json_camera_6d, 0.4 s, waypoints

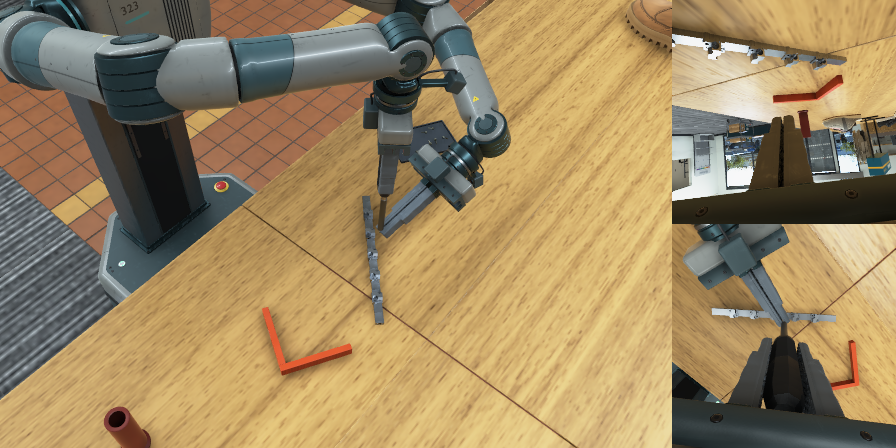R 83 -76 1021, -2 62 78, -3 78 -62, 29. L 93 9 1140, -73 68 5, 57 66 -50, 2. Base. Camera 1020, 0 -61 -79
{"right": {"position": [0.083, -0.076, 1.021], "rotation": [0.999, 0.036, -0.004, -0.030, 0.783, -0.622], "gripper": 0.029}, "left": {"position": [0.093, 0.009, 1.140], "rotation": [0.373, 0.337, 0.865, 0.567, 0.655, -0.500], "gripper": 0.002}, "base": [0.000, 0.000, 0.000]}

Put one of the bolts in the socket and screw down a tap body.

{"right": {"position": [0.083, -0.074, 1.020], "rotation": [0.999, 0.036, -0.005, -0.031, 0.792, -0.610], "gripper": 0.019}, "left": {"position": [0.093, 0.009, 1.139], "rotation": [0.367, 0.340, 0.866, 0.568, 0.655, -0.498], "gripper": 0.016}, "base": [0.000, 0.000, 0.000]}
